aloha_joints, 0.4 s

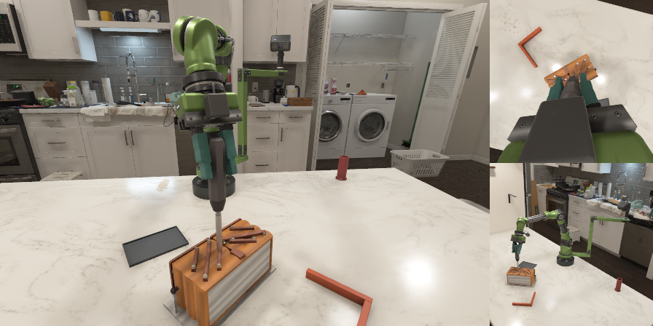R joints 21 20 -33 81 1 77 -58, 371 -339 278, 32 -13 -94, -36 -93 1, 33. Camera 634 -599 417, -59 74 -33, 78 62 0
[0.371, 0.356, -0.579, 1.412, 0.021, 1.341, -1.019, 0.35]

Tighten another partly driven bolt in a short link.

[0.370, 0.358, -0.579, 1.423, 0.023, 1.328, -1.016, 0.24]
